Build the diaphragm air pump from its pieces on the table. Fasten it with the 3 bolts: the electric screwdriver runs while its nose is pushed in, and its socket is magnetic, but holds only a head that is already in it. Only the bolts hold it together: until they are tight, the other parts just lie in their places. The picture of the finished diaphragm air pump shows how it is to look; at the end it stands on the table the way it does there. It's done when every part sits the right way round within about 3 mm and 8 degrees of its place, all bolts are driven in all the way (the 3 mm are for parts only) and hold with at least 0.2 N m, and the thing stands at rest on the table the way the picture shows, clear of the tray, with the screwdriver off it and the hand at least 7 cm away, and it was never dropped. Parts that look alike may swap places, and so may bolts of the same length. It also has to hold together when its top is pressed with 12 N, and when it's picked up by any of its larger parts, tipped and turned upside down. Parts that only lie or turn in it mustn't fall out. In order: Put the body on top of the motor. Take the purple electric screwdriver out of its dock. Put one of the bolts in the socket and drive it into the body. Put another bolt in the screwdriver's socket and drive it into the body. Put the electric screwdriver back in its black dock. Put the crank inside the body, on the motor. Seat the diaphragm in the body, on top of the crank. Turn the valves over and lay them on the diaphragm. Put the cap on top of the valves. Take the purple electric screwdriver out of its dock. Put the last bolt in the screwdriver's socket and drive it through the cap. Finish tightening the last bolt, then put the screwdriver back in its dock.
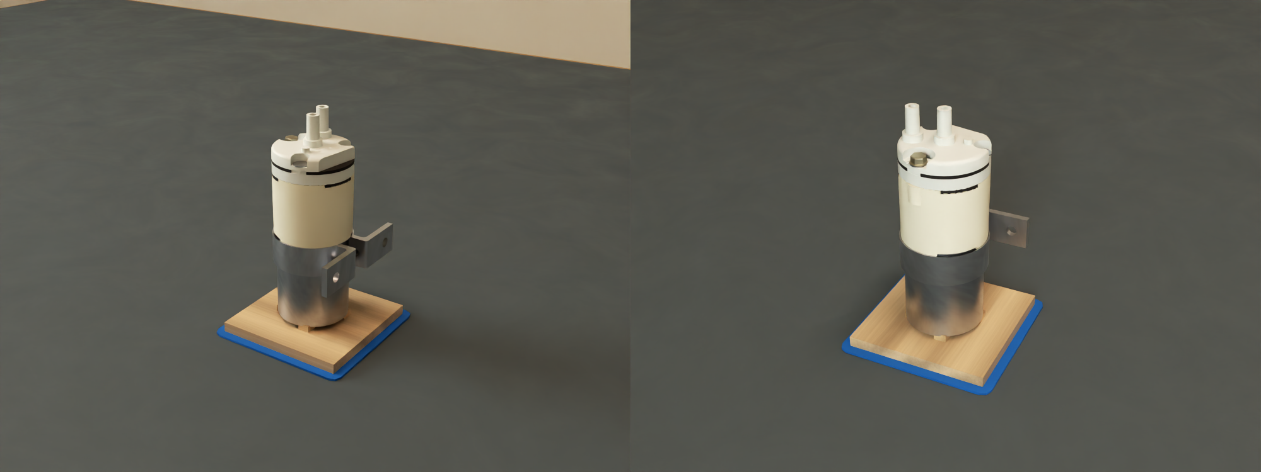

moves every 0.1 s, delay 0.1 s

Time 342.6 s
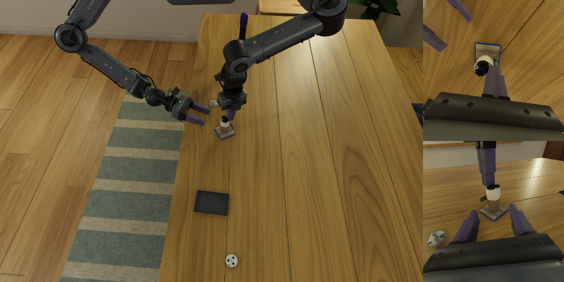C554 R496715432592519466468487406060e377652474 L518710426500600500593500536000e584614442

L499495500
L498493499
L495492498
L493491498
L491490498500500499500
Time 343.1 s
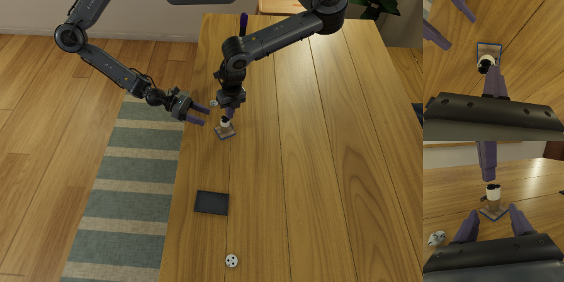C554 R496715432592519466468487406060e377652474 L517706426500600500593500536000e584612442

L492490498
L493492498
L496496499
hold
hold
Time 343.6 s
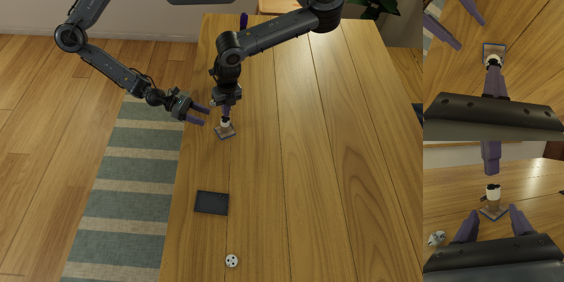C554 R496715432592519466468487406060e377652474 L513703425501600500593499536000e580610440

hold
Le502504501
hold
hold
hold
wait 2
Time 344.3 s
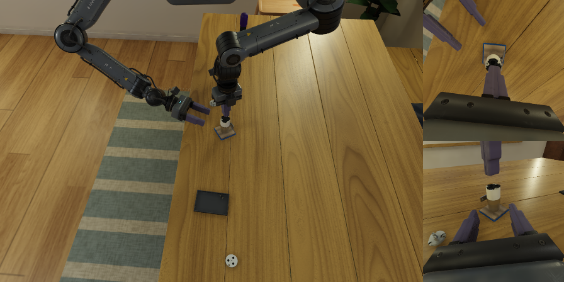C554 R496715432592519466468487406060e377652474 L513703425501600500593499536000e580611440

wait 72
L500500500500499500500
L500501500500496500500
L500501500500492500500
L500502500500488500500
L500503500500484500500
L500503500500482500500
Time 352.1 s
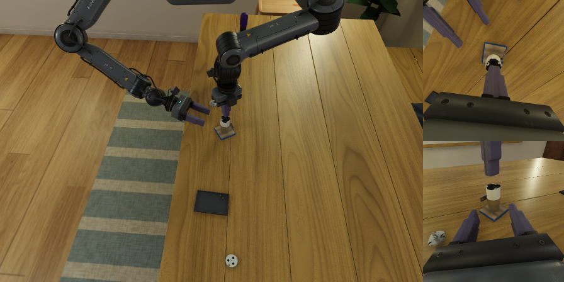C554 R496715432592519466468487406060e377652474 L513703425501600500589499546000e581612440

L500503500500482500500
L500503500500482500500
L500503500500483500500
L500503500500483500500
L500503500500482500500
